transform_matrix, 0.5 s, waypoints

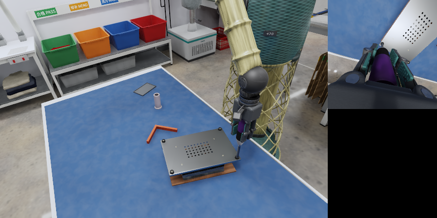R 737 -51 242, 1 -1 -100, -61 -79 0, 35. Base. Camera 1362 -61 831, -71 -35 -61, -37 92 -9
matrix: 0.789 -0.614 0.009 0.737 -0.614 -0.789 -0.013 -0.051 0.015 0.005 -1.000 0.242; gripper: 0.035
base: 0.000 0.000 0.000

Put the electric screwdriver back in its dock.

matrix: 0.789 -0.614 0.010 0.739 -0.614 -0.789 -0.005 -0.051 0.011 -0.003 -1.000 0.245; gripper: 0.025
